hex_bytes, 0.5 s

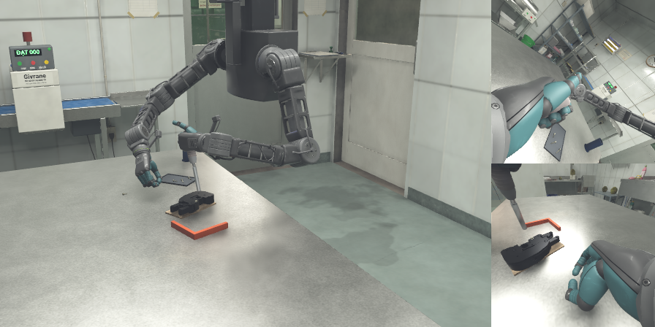R -328 654 1810, 51 85 -7, -19 4 -98, 2, tips 18 35 106, 18 59 108, 6 44 74, -10 41 66. L -200 453 1788, -4 9 99, 100 -9 5, 0, tips 67 -94 79, 21 -37 74, 5 -34 68, -11 -32 63. Base. Camera 700, 0 30 95, 100 1 0

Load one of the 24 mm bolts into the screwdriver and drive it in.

80E7C0811A47659499FB28008008008008008008008008008008008007827C6B6D74365A815FFF800800800800800800800800800800800800800800800
